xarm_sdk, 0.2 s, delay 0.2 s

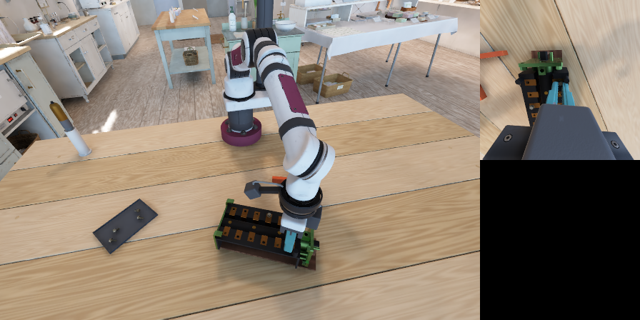R 548 9 89, 0 0 -100, 85 -53 0, 8. Camera 762 -117 539, -74 10 -66, 17 98 -4
arm.set_servo_cartesian([548.5, 8.8, 89.0, -179.9, 0.0, 58.1])
arm.set_gripper_position(81)

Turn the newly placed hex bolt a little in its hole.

arm.set_servo_cartesian([546.5, 12.5, 87.6, -179.9, 0.0, 9.3])
arm.set_gripper_position(64)
